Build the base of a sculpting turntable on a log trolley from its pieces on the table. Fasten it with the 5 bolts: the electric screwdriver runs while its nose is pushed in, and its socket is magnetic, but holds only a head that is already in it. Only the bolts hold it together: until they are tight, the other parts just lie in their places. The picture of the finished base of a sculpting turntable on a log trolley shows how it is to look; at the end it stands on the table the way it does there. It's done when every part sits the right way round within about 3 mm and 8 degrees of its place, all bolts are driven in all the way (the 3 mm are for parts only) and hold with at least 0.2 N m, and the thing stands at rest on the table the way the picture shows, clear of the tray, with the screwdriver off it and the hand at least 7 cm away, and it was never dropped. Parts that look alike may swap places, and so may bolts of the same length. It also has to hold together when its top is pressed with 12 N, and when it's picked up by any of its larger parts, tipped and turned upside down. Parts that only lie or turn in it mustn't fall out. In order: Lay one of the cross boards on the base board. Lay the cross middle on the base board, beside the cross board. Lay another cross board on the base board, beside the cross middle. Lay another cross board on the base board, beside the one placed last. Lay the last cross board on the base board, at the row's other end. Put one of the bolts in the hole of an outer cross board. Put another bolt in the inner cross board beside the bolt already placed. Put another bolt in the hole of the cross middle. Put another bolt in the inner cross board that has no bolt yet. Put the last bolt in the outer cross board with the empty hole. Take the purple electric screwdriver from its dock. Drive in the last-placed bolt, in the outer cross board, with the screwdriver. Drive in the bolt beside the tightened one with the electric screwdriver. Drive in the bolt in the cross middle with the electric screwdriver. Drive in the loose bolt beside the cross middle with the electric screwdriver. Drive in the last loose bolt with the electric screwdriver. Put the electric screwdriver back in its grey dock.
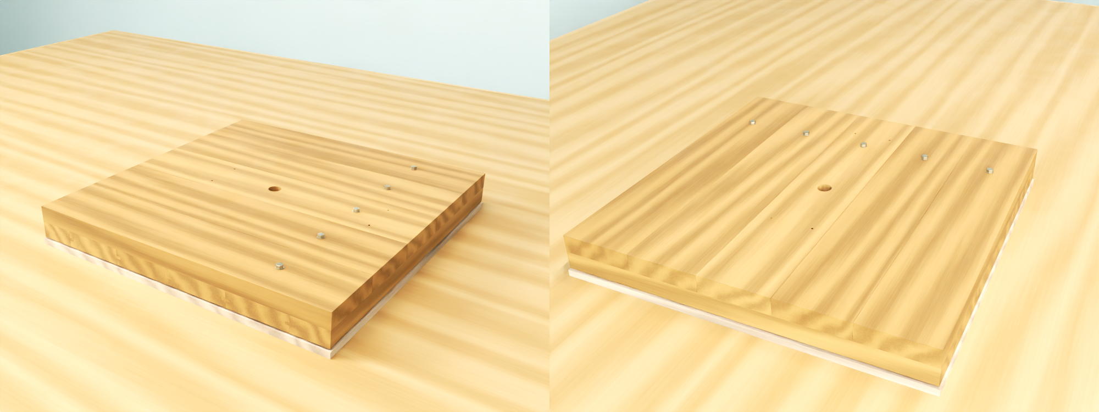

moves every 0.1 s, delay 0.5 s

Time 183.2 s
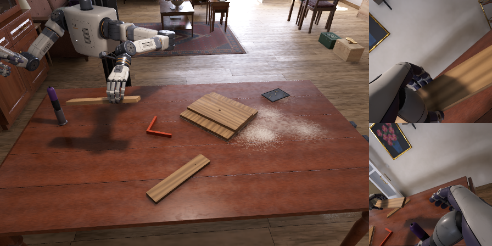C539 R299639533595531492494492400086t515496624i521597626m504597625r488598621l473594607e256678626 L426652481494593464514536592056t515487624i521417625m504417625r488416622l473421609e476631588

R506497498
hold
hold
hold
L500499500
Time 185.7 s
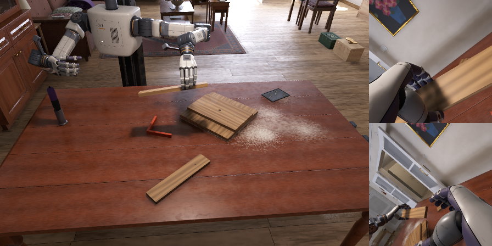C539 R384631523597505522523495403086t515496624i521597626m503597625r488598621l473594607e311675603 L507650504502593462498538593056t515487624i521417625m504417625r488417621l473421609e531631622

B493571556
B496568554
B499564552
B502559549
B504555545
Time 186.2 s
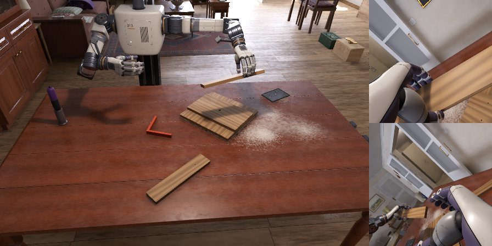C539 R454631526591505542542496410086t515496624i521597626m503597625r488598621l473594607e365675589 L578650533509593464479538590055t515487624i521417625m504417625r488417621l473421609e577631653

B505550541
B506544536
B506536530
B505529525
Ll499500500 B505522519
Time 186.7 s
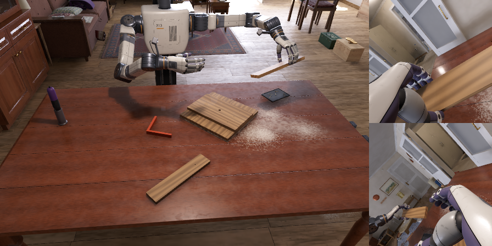C539 R519631535580505559559496420086t515496624i521597626m503597625r488598621l473594607e419675579 L639650566516593466461537584055t515487624i521417625m504417625r488417621l473421609e615631684

B504515514
R499500499 B502508507
hold
hold
L498498500l500501500
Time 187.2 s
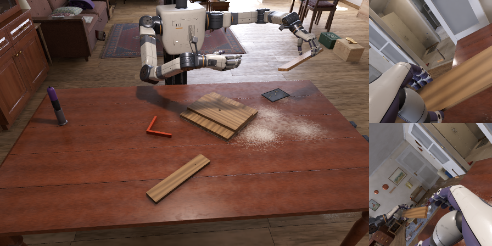C539 R559631543572505569569496428086t515496624i521597626m503597625r488598621l473594607e454675575 L674650589520593468451537579055t515487624i521417625m504417625r488417621l473421609e635631703

hold
hold
hold
hold
hold
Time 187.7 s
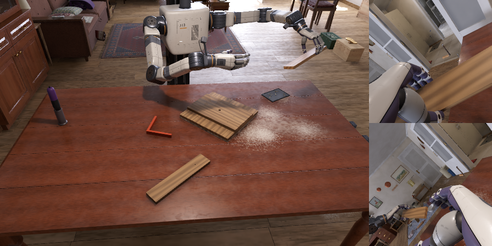C539 R566631545571505571571496429086t515496624i521597626m503597625r488598621l473594607e462675574 L681650594521593469449537577055t515487624i521417625m504417625r488417621l472420609e639631707

hold
hold
hold
hold
Lr499505500
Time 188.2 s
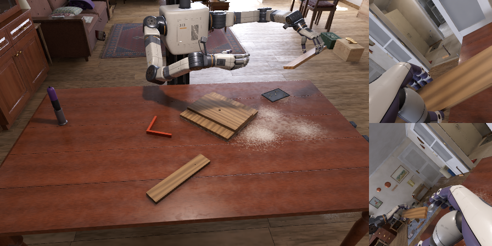C539 R567631545571505571571496429086t515496624i521597626m503597625r488598621l473594607e461675574 L681650594521593469449537577055t515487624i521417625m504417625r488417621l472421609e639631707

hold
Lr500505500
Ll501500500
hold
hold
Ll499500500
hold
Lm501511498
hold
hold
hold
hold
hold
hold
hold
hold
hold
Ll501500500
hold
hold
Ll499501500
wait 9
Li499520497
Ll501500500
hold
hold
Ll499500500
hold
hold
hold
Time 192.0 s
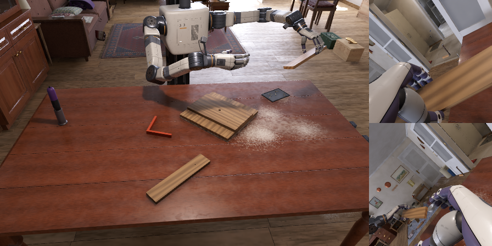C539 R567631545571505571571496429086t515496624i521597626m503597625r488598621l473594607e462675574 L681650594521593469449537577055t515487624i521417625m504417625r487417621l473421609e639631707

hold
hold
Le500496501
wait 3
Le500496501
Re500502498
Le499494501
Re501503498
Le499488502
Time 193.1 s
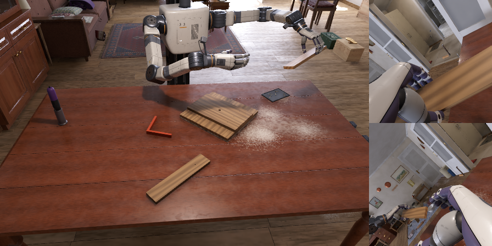C539 R567631545571505571571496429086t515496624i521597626m503597625r488598621l473594607e461674574 L681650594521593469449537577055t515487624i520417625m504417625r487417621l472421609e639630707

Re501504499
Le499487502
Re500504498 Ll501500500
Le498482502
Re500504498 L499501500e498483502
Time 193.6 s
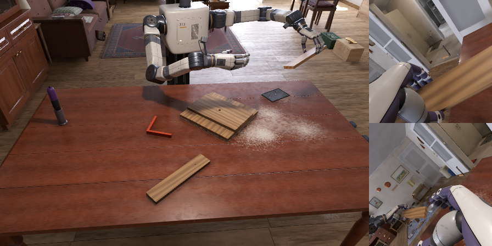C539 R567631545571505571571495429086t515496624i521597626m504597625r488598621l473594607e461674574 L681649594521593469449538577055t515487624i520417625m504417625r487417621l472421609e639629707

L496494499498500502500l499501500
R500501501 L488491496496502506500i500520497
R502497501 L482474491493502510500
R503499504 L477471491491502513500
R507499508 L473470490490503515500l501500500
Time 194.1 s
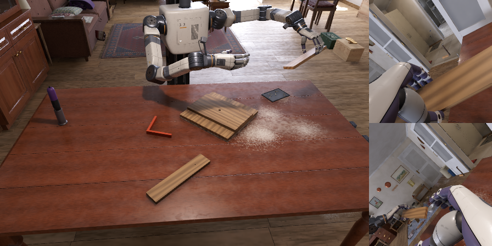C539 R567632545571505571571496429086t515496624i521597626m503597625r488598621l473594607e461674574 L680650594521593469449537577055t515487624i520417625m504417625r487417621l473420609e639627707

R510500511e499498499 L470471489489503517500
R509501510 L468472488489503517500
R506501506e495496497 L467474488489503517500
R503501503 L464476488489503517500
L463479488489503517500
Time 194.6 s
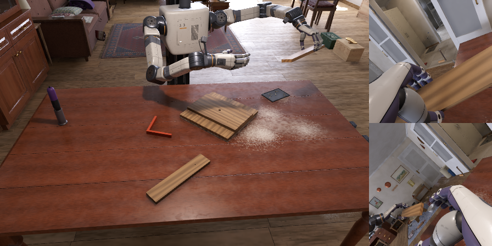C539 R567631545571505571571496429086t515496624i521597626m503597625r488598621l473594607e462675574 L674643592510592462446537575055t515487624i521417625m504417625r487417621l472421609e638623708

L462482487490503516500
L463484486490503516500l499500500
L462487485489503517500
L461490485489503517500m500511498
L459495485489503517500r501505500
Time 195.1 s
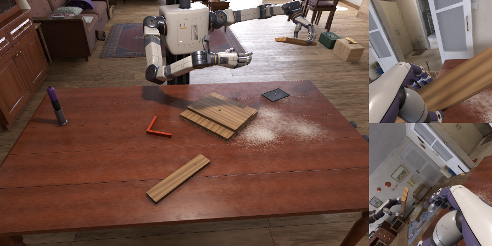C539 R571631549571505571571496429086t515496624i521597626m503597625r488598621l473594607e461673573 L658630586483583446439534572055t515487624i521417625m504417625r487417621l473421609e639625707

L459499485489503516500l501500500
L459505485489503516500
L458508486489503517500
L458512485490503517500l499500500
L459514485490503517500e501537482
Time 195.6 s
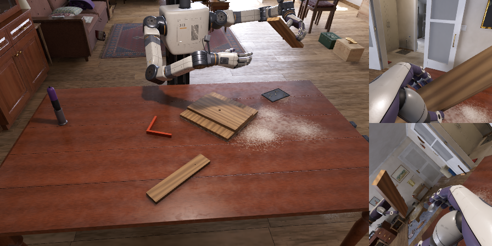C539 R571631549571505571571496429086t515496624i521597626m503597625r488598621l473594607e461673573 L638622578460564435434529569055t515487624i521417625m504417625r487417621l472421609e640629704

L461519485490503517500
R500500500 L462523486489503517500
L462526486489503517500
L463527486489503517500
L465529487489502517500
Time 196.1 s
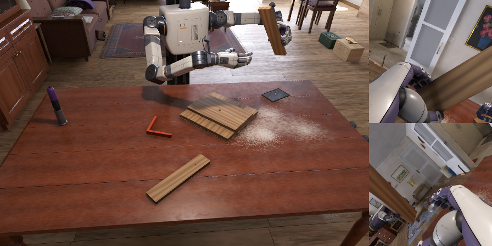C539 R571631549571505571571496429086t515496624i521597626m503597625r488598621l473594607e461673573 L617623571442538428430522568055t515487624i521417625m504417625r488417622l473421609e640635701

L465531487489502516500e449580476
L465533487490503516500e439575479
L468530487491503515500e437563482
L475523490493502512500e445545488
L484515494495501508500
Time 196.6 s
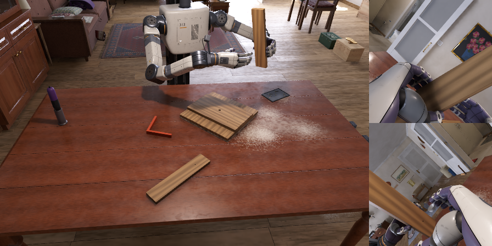C539 R571631549571505571571496429086t515496624i521597626m503597625r488598621l473594607e461673573 L598634564432507427429514569055t515487624i521417625m504417625r488417622l472421609e634668688

L493507498
L498503500
hold
hold
hold
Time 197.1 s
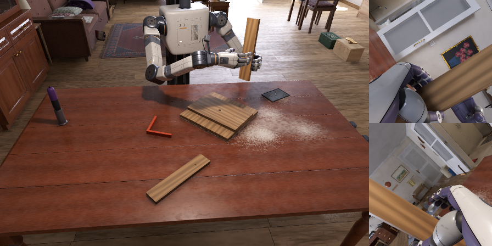C539 R571631549571505571571496429086t515496624i521597626m503597625r488598621l473594607e461673573 L582647558431478431429507570055t515487624i521417625m504417625r488417622l472421609e606701679

hold
hold
Lr500505500
hold
Lt503465491
hold
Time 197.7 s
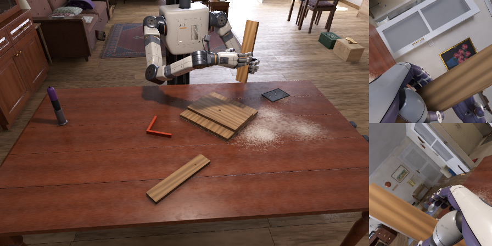C539 R571631549571505571571496429086t515496624i521597626m503597625r488598621l473594607e461673573 L580649558431475432429506570055t515487624i521417625m504417625r488417622l472421609e602703679

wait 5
Lt502465491
hold
Lr500505499
hold
hold
Lm500511499
hold
hold
R501500503
R503500505499500501500 Lt501465491
R508500510499501502500
R512500514499501502500
R514501516499501502500
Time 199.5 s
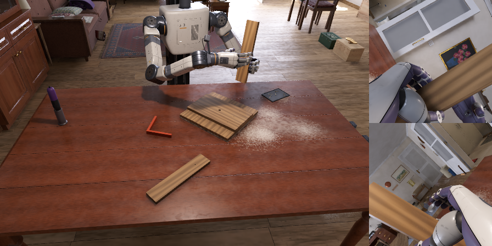C539 R571631549571505571571496429086t515496624i521597626m503597625r488598621l473594607e461673573 L580649558431475432429506570055t516487624i521417625m503417626r487417621l472421609e602703679

R513501514
R510501510
R507501507
hold
hold
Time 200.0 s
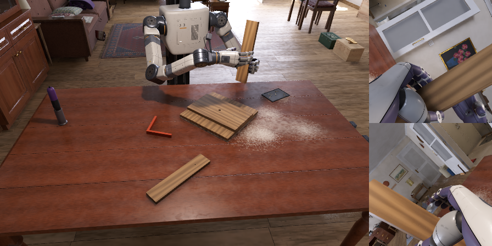C539 R574631553571507570570496429086t515496624i521597626m503597625r488598621l473594607e462673573 L580649558431475432429506570055t515487624i521417625m503417626r487417621l472421609e602703679

hold
R500500500t500505500i500496500m501495500r500494500l500494502
Lm501511498
Rt500504500i500496500m500495500r500494500l500494501
Rt500504500i500496500m500495500r500494500l499499499
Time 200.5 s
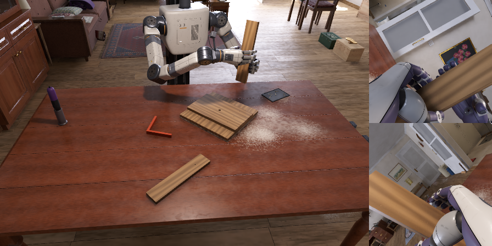C539 R578632557571508570570496429086t515496624i521597626m503597625r488598621l473594607e464673573 L580649558431475432429506570055t515487624i521417625m503417626r487417621l472421609e602703679

Rt500504500i500496500m500495500r500494500l499501499
Rt500504500i500496500m500495500r500495500l499503498
Rt500504500i500496500m500495500r500495500l499503498
Rt500504500i500496500m500495500r500495500l499504498
Rt500504500i500496500m500495500r500500501l499508498
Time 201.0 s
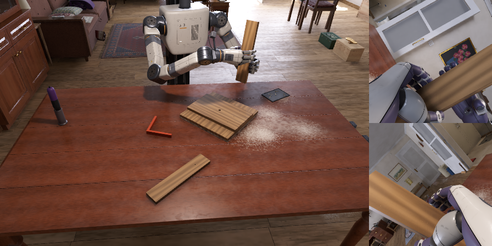C539 R578632557571508570570496429076t515501625i521592626m504591625r488591621l474584611e464673573 L580649558431475432429506570055t515487624i521417625m504417626r487417621l472421609e602703679

Rt500504500i500496500m499500500r500501500
Rt500504500i500496500m500501500
Rt500499500i500495500
Rt500509500m500496500r500499500 Lt503465491
Rt501523497i500489499m500493499r500497500l500499500
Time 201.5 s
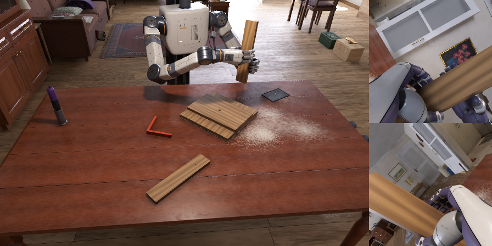C539 R578632557571508570570496429062t515507625i521586626m504584625r488584621l474583611e464673573 L580649558431475432429506570055t514487624i521417625m504417626r487417621l472421609e602703679

Rt503535493i500483498m500490498r500496500
Rt502534493i500482498m500490498r500495500l500498500
Rt502535492i500479497m500487498l500498501
Rl500498501
Lt503465491
Rl500501500
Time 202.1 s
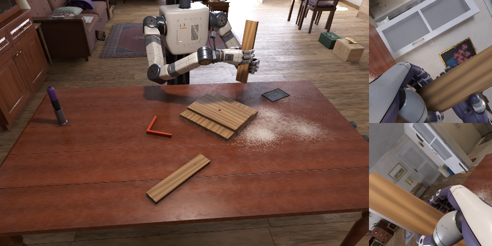C539 R578632557571508570570496429057t515511625i521582626m504583626r488584622l473589609e464673573 L580649558431475432429506570055t515487624i521417625m504417626r487417621l472421609e602703679

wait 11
Lt504465491
Ri499480497
hold
hold
Rt501534492 Lt503465491
hold
hold
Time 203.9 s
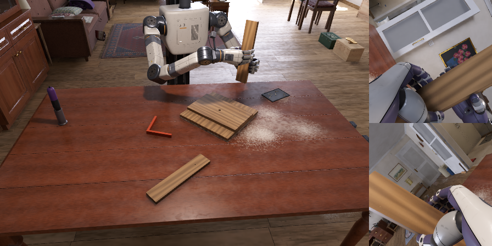C539 R578632557571508570570496429056t516512625i521582626m504583626r487584622l473587610e464673573 L580649558431475432429506570055t515488624i521417625m504417625r487417621l472421609e602703679

hold
hold
hold
hold
hold
Rt500534492m501488498
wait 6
Lt502470494i500516498m500509499
Lt501487499i500507500m500504500r500502500
Lt500501500i500499500m500499500r500499500l500499500
Rr501495499 Lt500502500i500497500m500497500r500497500l500497500
Lt500504500i500495500m500495500r500495500l500495500
Lt501515499i500486500m500486500r500487500l500487499
Lt500517499i500487500m500486499r500486500l500485497
Rr500495500 Lt500511500i500493500m500492500r500492500l501491497
Lt500503501m500498500l500495498
hold
L500501500t500498500e496503499
L503502503
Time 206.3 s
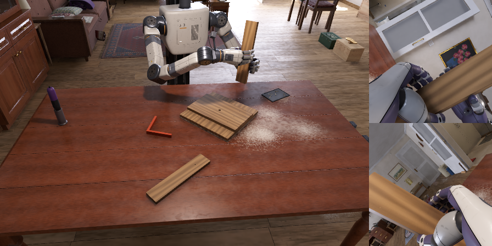C539 R578632557571508570570496429056t514512625i521582626m504583626r488584621l473587610e464673574 L580648558431475432429506570071t515495624i521409626m504409626r487409622l472412609e602703679

L507503506
R500501501498499500500t502535492 L513504512e509494518
R500504502496497500500 L518506517500500498500
R500510501492494500500 L520506517501500495500
R499515501489491501500 L518503512503501490500
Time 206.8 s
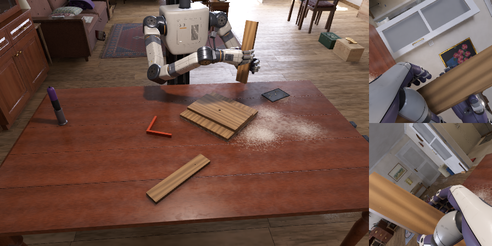C539 R578632557571508570570496429056t514512625i521582626m504583626r488584621l473587610e464673573 L580649558431475432429506570089t515505625i521402626m504401626r487401622l472402606e602704679

R499519500486489501500 L515500505505501486500
R498519499485488500500 L512500500506502483500
R498520500484488500500 L509499497506502481500
R498520501484488500500 L509497495506501480500
R498520502484488501500 L508496494506501481500
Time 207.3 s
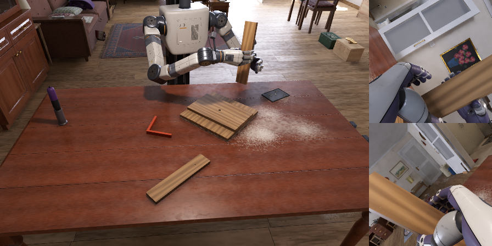C539 R578634558569512572573493432056t514512625i521582626m504583626r488584621l473587610e465673574 L586651564430477432429507570088t515505624i521402626m504401626r487401622l472401605e608699688

R498520502484488501500t503535492 L508497494506501481500
R499520502484488501500 L507497494506502481500
R499521502484488501500 L507496493506502481500
R498520502485488501500 L507496493506501481500
R498520503485488501500 L506497493506501481500
